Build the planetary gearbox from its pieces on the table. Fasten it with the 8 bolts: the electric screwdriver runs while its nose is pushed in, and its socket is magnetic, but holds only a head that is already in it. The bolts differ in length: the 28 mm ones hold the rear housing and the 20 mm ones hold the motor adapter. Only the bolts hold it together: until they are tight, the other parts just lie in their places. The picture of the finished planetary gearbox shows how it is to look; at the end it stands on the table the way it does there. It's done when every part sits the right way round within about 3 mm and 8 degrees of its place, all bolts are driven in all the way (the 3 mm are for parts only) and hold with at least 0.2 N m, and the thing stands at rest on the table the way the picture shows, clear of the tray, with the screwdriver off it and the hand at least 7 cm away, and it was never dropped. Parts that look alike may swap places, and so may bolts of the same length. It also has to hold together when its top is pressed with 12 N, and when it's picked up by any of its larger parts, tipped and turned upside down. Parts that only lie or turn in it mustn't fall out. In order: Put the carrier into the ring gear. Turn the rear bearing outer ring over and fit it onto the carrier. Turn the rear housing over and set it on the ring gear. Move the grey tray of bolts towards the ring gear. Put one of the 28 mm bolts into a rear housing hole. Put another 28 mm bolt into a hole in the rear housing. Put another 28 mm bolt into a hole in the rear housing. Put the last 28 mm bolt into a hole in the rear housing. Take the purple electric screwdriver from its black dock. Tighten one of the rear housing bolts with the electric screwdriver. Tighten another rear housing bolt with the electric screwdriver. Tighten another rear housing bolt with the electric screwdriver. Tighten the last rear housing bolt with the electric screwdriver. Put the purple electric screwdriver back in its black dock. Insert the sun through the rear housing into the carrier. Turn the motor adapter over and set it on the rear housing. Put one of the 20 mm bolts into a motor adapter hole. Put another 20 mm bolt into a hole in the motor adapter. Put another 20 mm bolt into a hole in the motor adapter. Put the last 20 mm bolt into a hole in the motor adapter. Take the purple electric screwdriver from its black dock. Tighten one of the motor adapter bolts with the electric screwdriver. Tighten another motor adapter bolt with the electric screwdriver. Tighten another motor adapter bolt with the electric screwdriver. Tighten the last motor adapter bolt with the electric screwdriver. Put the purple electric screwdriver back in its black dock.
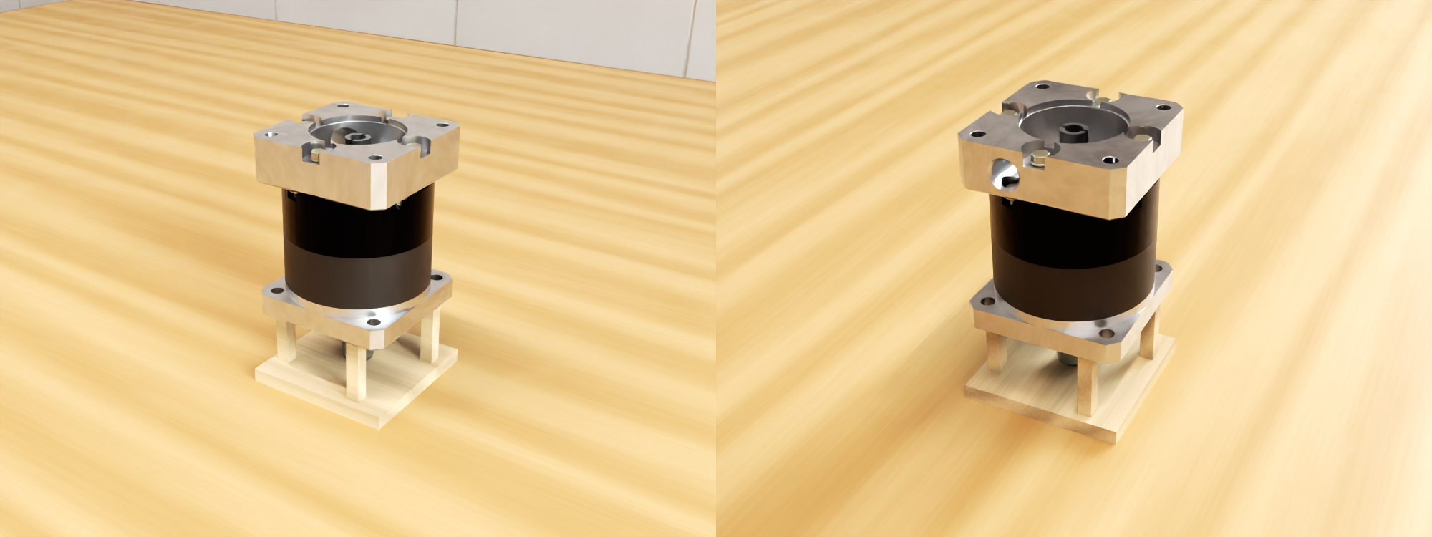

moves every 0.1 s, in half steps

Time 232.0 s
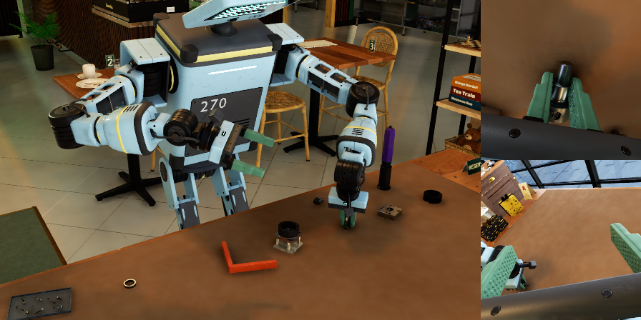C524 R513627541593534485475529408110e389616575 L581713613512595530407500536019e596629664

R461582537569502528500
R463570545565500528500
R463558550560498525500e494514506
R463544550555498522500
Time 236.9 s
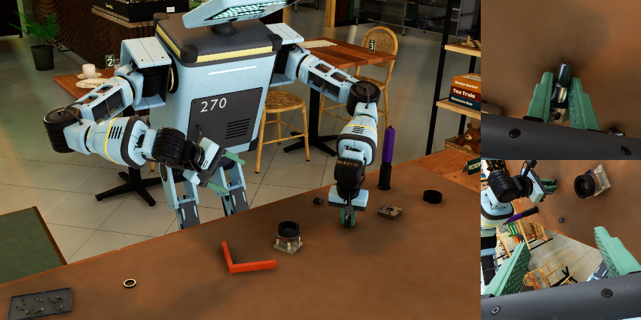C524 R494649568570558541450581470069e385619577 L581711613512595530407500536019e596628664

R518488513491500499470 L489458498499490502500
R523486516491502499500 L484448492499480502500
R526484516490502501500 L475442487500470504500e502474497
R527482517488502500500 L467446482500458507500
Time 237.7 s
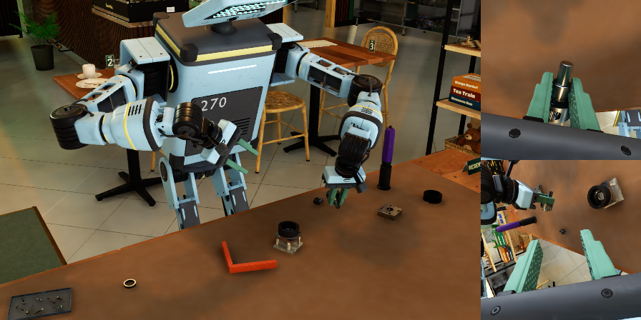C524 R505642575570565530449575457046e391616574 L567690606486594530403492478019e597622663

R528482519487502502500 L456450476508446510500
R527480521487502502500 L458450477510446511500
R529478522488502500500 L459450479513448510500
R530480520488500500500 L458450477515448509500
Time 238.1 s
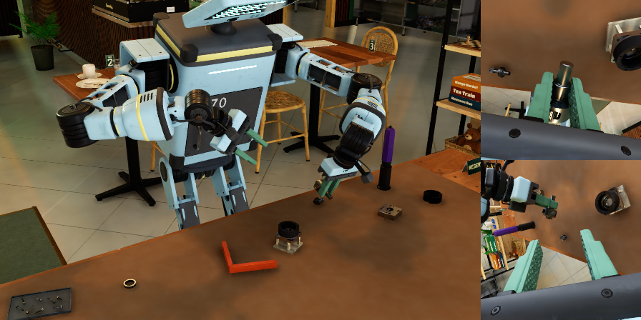C524 R511638579570567522448570451046e396614571 L558679601468590528420489441019e596620660

R527482517487500502500 L457450474517448510500
R528482515489502503500 L459450475519450511500e489486487
R528484515489502503500 L461450476522450511500
R525488513490500501500 L459450475524450510500
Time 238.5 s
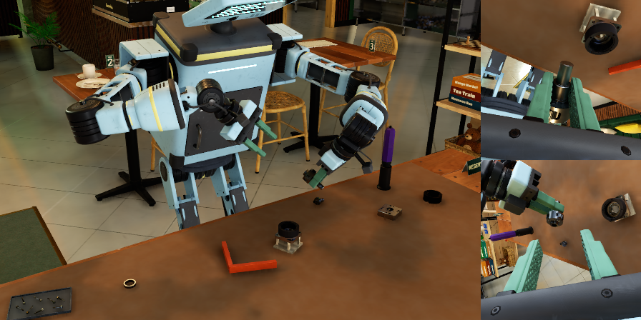C524 R518634582569570516447565446046e403611569 L549668596451583525449495414019e594618657

R522496511493500500500 L456454476526452511500
R519502507496500500500 L455450475528454512500
R517508506497500501500 L457448474528456512500
R514512504 L462452477526460511500
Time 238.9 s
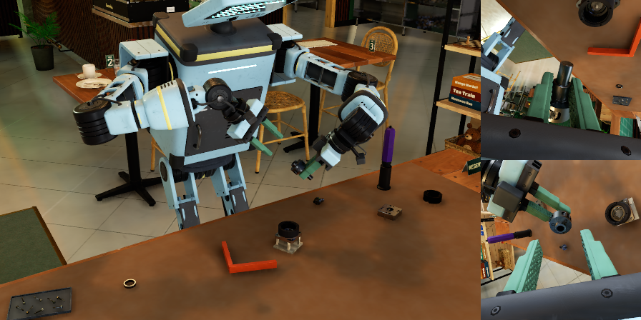C524 R522635584569571514446563444046e408611568 L540658590436574522480511403019e591617654

R512514503 L466460479523466512500
R508512502 L476472485518474509500
R506508501 L485482491511484505500
L493490496505492503500
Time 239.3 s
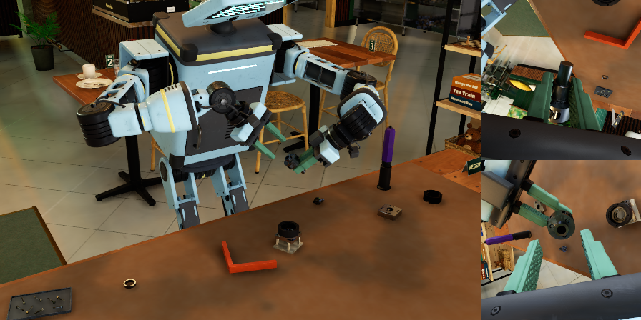C524 R523637584569571514446563444046e410612567 L535653587429568519496522403019e589616653

hold
L500500500
hold
hold
L500498500
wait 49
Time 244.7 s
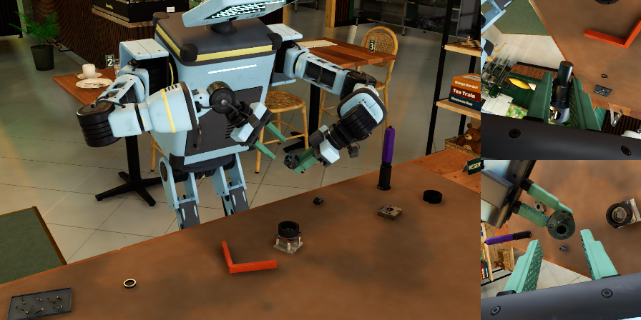C524 R523637584569571514446563444046e410612567 L535652587429568518496522403019e589616653

R502502501500500500485
R503504502
R508510502
R512516503
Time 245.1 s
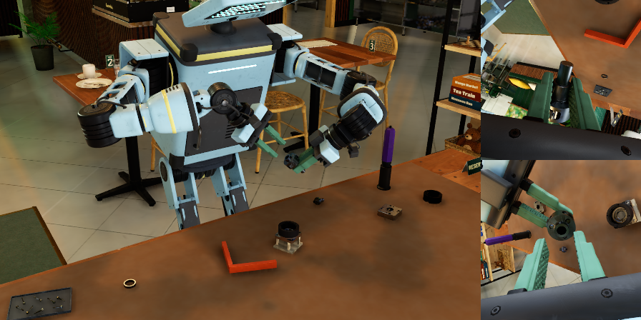C524 R524638585569571514446563444031e411612567 L535652587429568518496522403019e589616653

R517520503501502498500
R520522505
R520522505
R517518503498500499500
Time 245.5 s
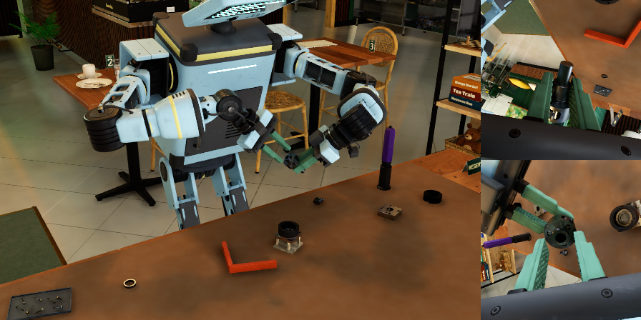C524 R528643585570570514446564445031e414615567 L535652587429568518496522403019e589616653

R513514501
R509508501
hold
hold
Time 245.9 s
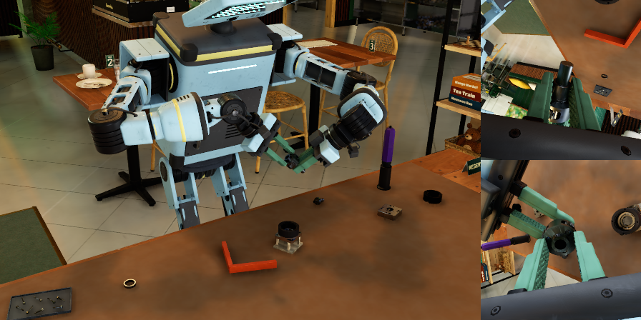C524 R530645586570570513447564444031e416616567 L535652587429568518496522403019e589616653

R500500500500500500469
hold
hold
hold
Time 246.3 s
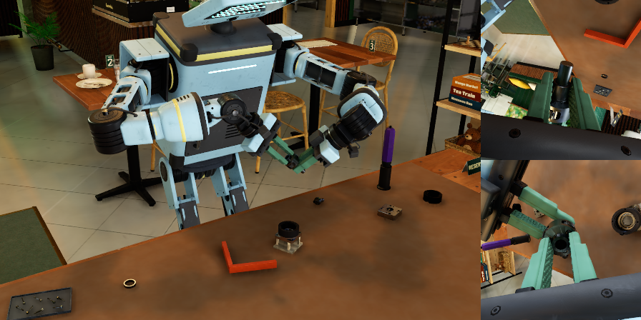C524 R530645586570570513447564444020e416616567 L535653587429568518496522403019e589616653

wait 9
L500500500500500500518
hold
hold
hold
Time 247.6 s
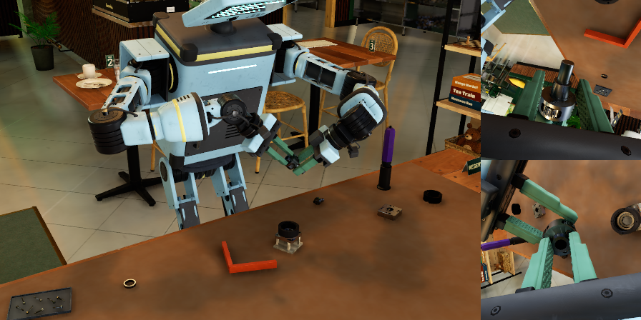C524 R530645586570571513446563444020e416616567 L535652587429568518496522403037e589616653

hold
hold
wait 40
R497496501 L503496499
R494492499 L507492497
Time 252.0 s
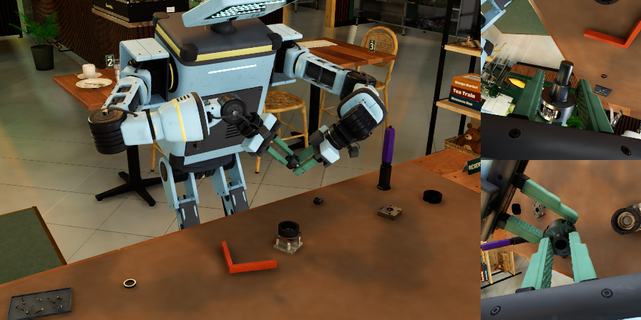C524 R530645586570570513447563444020e416616567 L535652587429568518496522403037e589616653

R488488497500500500500 L515484495e503484499
R483488497500500504500 L525476497498500499500
R483496497499502513500 L537472504496502495500
R490514496498502522500 L547474519492506490500
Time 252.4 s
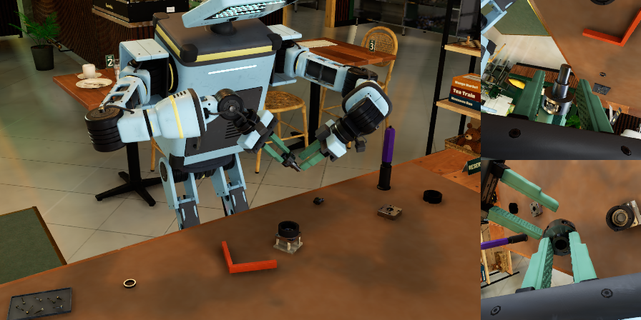C524 R527643585566574512443561444020e415614567 L540648587430569518496521402037e591612653

R499540497496504533500 L554482538487510483500
R508562498495506544500 L559492557481516477500
R513576501495506551500e594484499 L560500574478520470500e558472570
R517582503494506552500 L563504585477522465500
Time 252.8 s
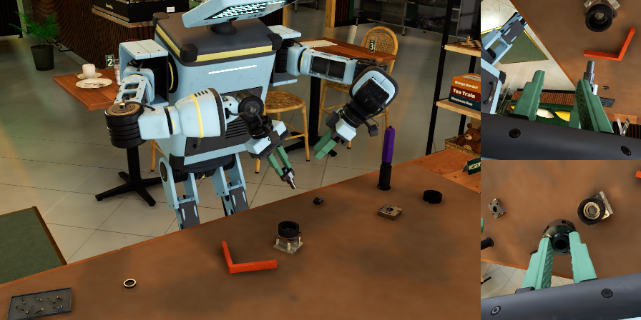C524 R528656584541591508426539445020e430611566 L552646598444582515488509401037e601608665

R515578502493508550500 L562504590477524465500
R511574502491508546500 L561506591480526464500
R510566499493506538500 L561506591481526462500
R510558499495504527500 L562506590484526462500e532476590
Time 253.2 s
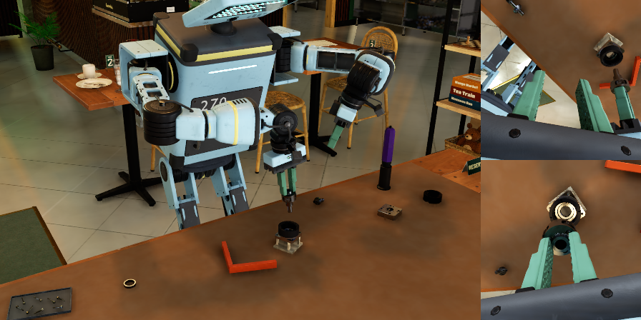C524 R531670585511599502416511448020e451612570 L564646615467594509473499404037e612603684

R508548502496502518500 L558506585487526464500
R503530502 L550504575489524468500
R502516501 L540506562492520474500
R500504500500500500500 L529502541494514482500
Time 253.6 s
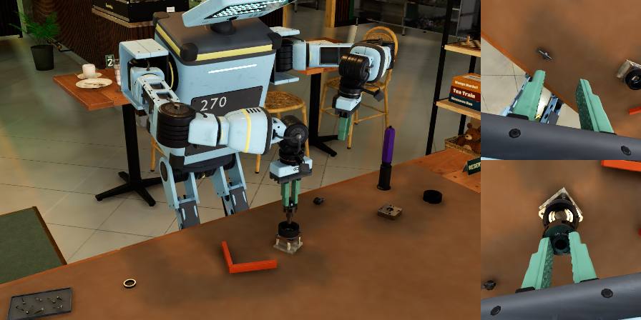C524 R532679585500600500414500449020e456615573 L577648634495600501454499411037e616600701

R500500500 L516500524497508489500
hold
hold
L500500500
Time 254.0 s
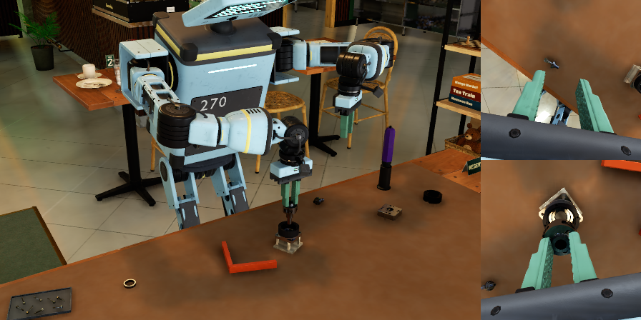C524 R532680585500600500414500449020e457615573 L579648637500600500451500413037e616600704

hold
hold
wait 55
R500502500500502500500
R499508502500506500500
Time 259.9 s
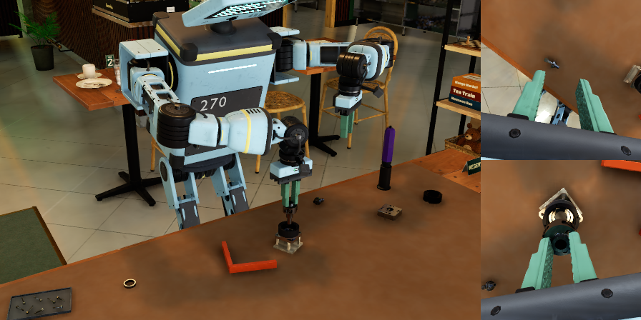C524 R532680585500600500414500449020e457615573 L579648637500600500451500413037e616600704

R499514502500512500500
R499520502500518500500e503506499
R501524503500522500500
R501528503500522500500
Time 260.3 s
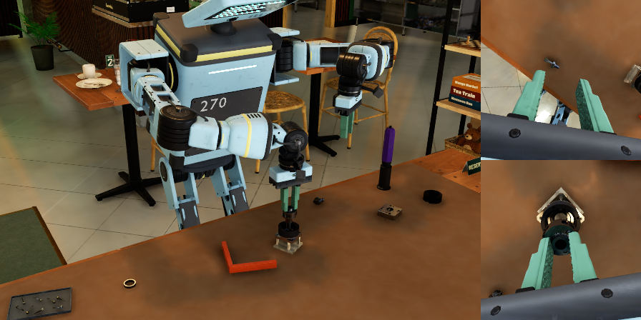C524 R532684585499600500408500460020e457617573 L579648637500600500451500413037e617601704

R499526502500516500500
R497528501500510500500
R499522502500506500500
R500518500 L500500500
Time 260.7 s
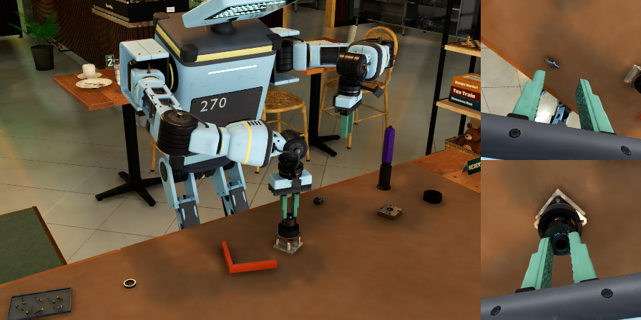C524 R532690586499600500405500469020e457621574 L579648637500600500451500413037e617601704

R500512500
R500506500
R502502501
hold
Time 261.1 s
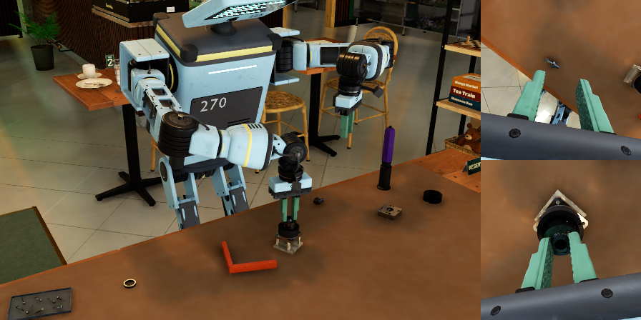C524 R532692585499600500405499469020e457622574 L579648637500600500451500413037e617600704

hold
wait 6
R499498497
R500500496
hold
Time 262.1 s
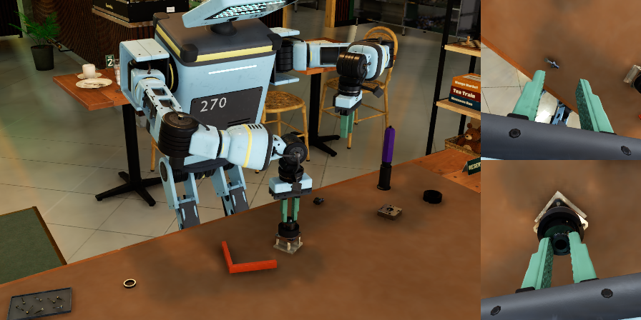C524 R532692585499600500405499469020e457622574 L579648637500600500451500413037e617600704

R502502501
R501502503
R499502502
R497500501
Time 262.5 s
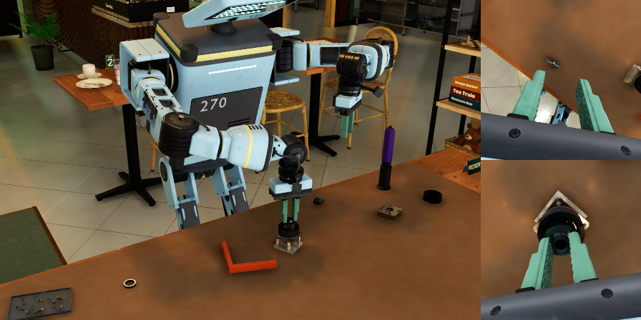C524 R532693585499600500405499469020e458622574 L579648637500600500451500413037e617600704

hold
R498500499
R501502498
hold
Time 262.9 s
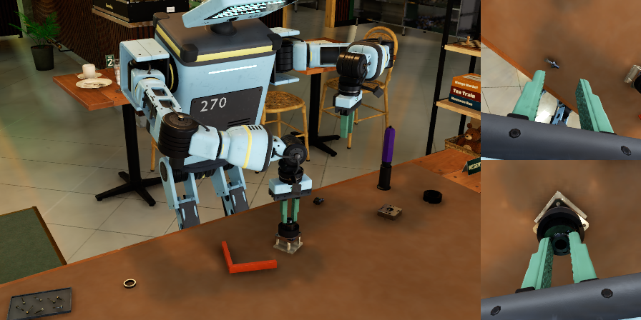C524 R532693585499600501405500469020e457623574 L579648637500600500451500413037e617600704

R502502501
hold
R499502502
hold
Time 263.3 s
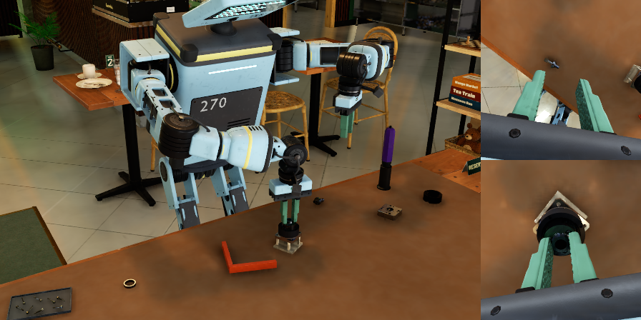C524 R532694585499600500405499469020e458623574 L579648637500600500451500413037e617600704

hold
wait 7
R500500500500498500500
R502500501500496500500
R500502500
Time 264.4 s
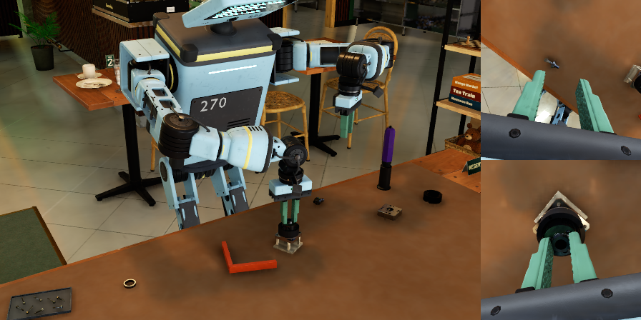C524 R532694585499600500406499467020e458623574 L579648637500600500451500413037e617600704

R500502500500502500500
R498502499500508500500
R498502499500508500500
R500504500500502500500
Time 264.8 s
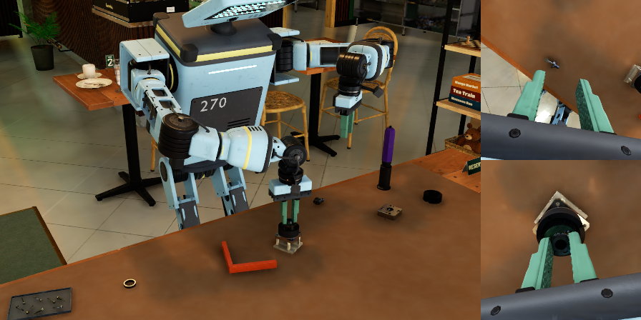C524 R532694585500600500404500471020e457623574 L579648637500600500451500413037e617600704

R502504501500496500500
R502504501500492500500
R500504500500492500500
R500504500500498500500
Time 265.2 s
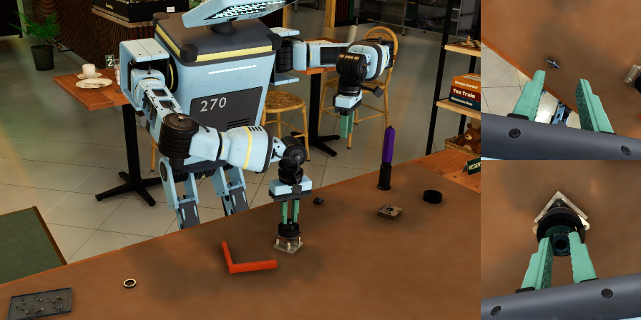C524 R532694585500600500406500467020e457623574 L579648637500600500451500413037e617601704

R500502500500504500500
R498502499500506500500
R498502499500506500500
R498502499500502500500
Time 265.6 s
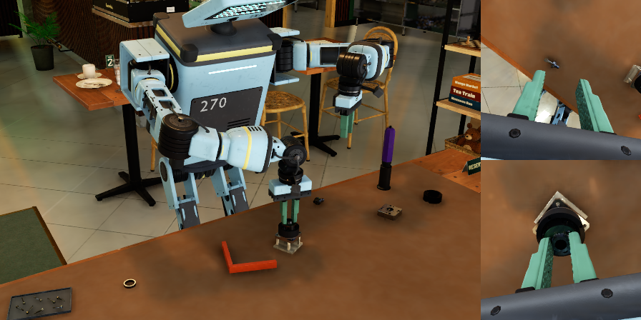C524 R532694585500600500405500470020e457623574 L579648637500600500451500413037e617601704

R500502500500498500500
R500504500
R498506499
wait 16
R498504499
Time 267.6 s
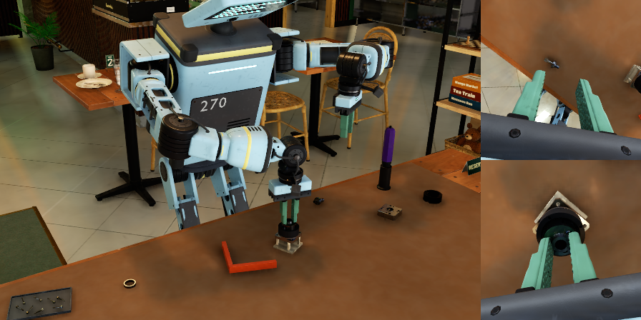C524 R532694585500600500405500469020e457624574 L579648637500600500451500413037e617600704

R500500500e503492499
R500496500500496500500
R500496500500484500500
R500496500500472500500
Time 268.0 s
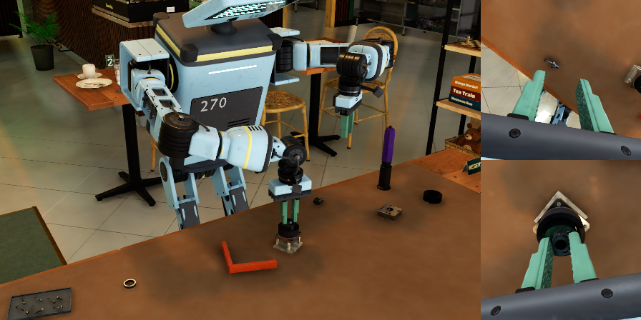C524 R532694585500600500407500464020e457622574 L579648637500600500451500413037e617600704

R500496500500466500500
R500496500500464500500
R500498500500464500500
R500500500500466500500
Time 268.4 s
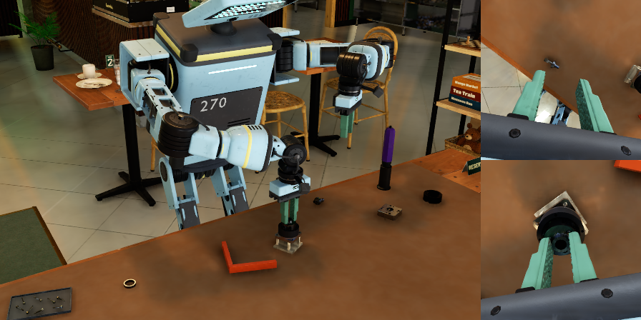C524 R532694585500600500419500441020e457622574 L579648637500600500451500413037e617600704

R500500500500466500500
R500500500500468500500
R502502501500478500500
R502504501500490500500e504494500
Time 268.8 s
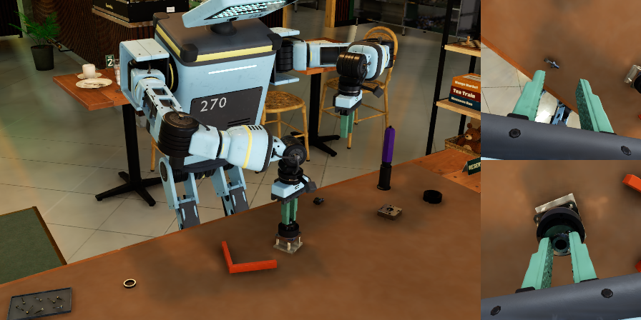C524 R532694585500600500434500425020e458622574 L579648637500600500451500413037e617600704

R500502500500500500500
R500502500500504500500
R500502500500506500500
R500502500500506500500
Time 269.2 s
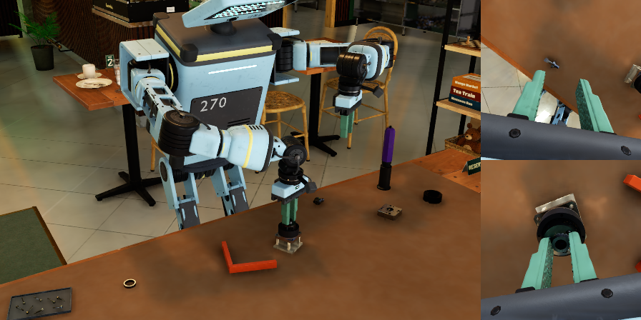C524 R532694585500600500433500426020e458621574 L579648637500600500451500413037e617600704

R500502500500502500500
R500502500500496500500
R499502502500494500500
R499502502500494500500
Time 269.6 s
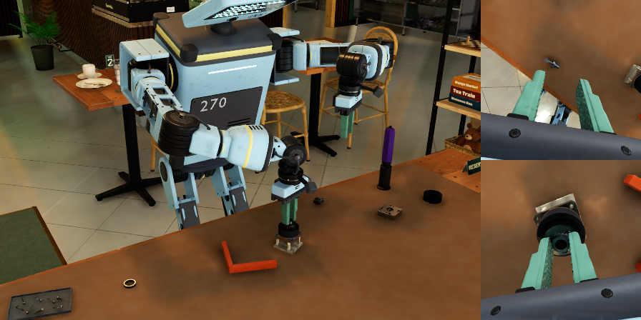C524 R532694585500600500434500425020e458621574 L579648637500600500451500413037e617600704

R499502502500498500500
R499500502500504500500
R499502502500508500500
R500502500500506500500
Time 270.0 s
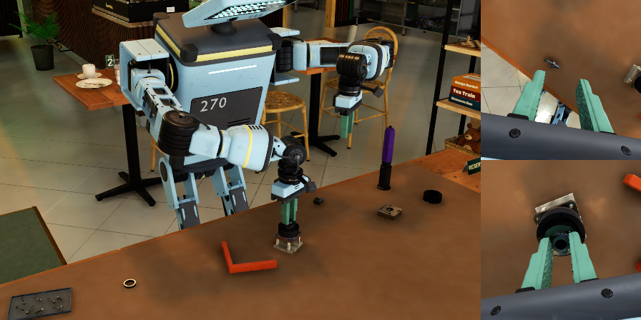C524 R532694585500600500432500426020e458621574 L579648637500600500451500413037e617600704

R500502500500500500500
R500502500500496500500
hold
hold
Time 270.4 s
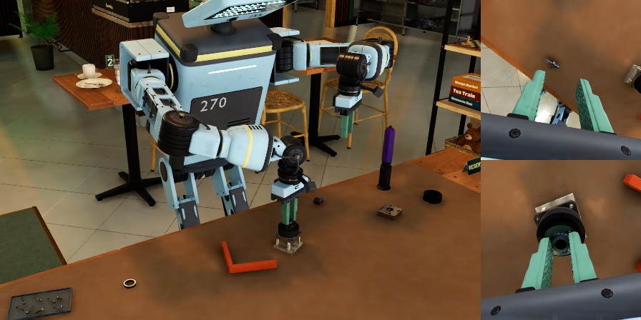C524 R532694585500600500433500426020e458621574 L579648637500600500451500413037e617600704

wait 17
R499498502
R500494500502494501500
R500494500502480501500
R501496498500470500500
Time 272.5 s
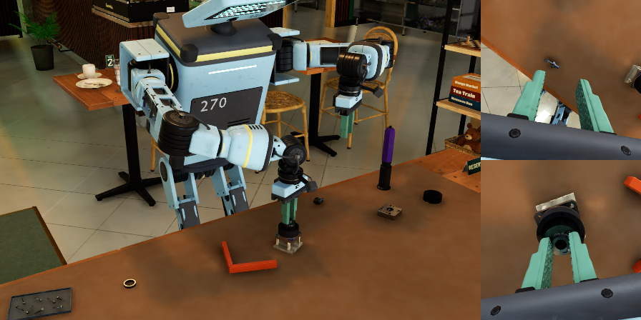C524 R532694585499600500438500421020e458621574 L579648637500600500451500413037e617600704

R500498500498466499500
R500498500500464500500
R500498500500464500500
R500498500500464500500e503490499
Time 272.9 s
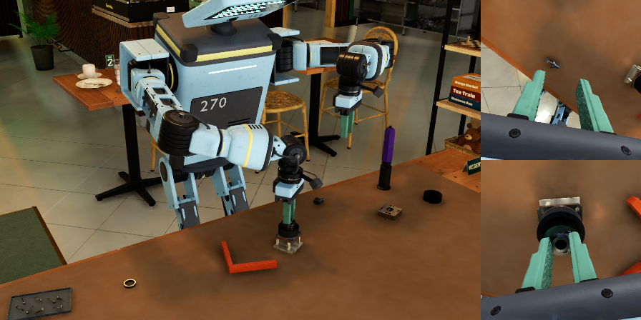C524 R532693585500600500461500408020e458621574 L579648637500600500451500413037e617600704

R500498500500464500500
R500500500500470500500
R500502500500480500500
R500504500
